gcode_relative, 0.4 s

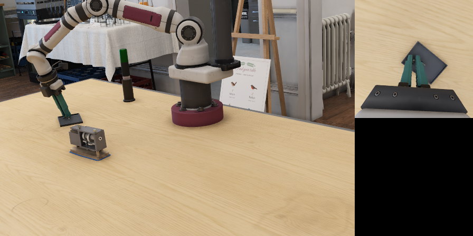R 255 -416 18, -31 -5 -95, -15 99 0, 8. Camera 1064 1154 505, -62 -73 -30, -74 66 -9

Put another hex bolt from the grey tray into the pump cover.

G91 G1 X10.0 Y18.7 Z25.1 A-2.8 B3.8 C3.7 S0.4
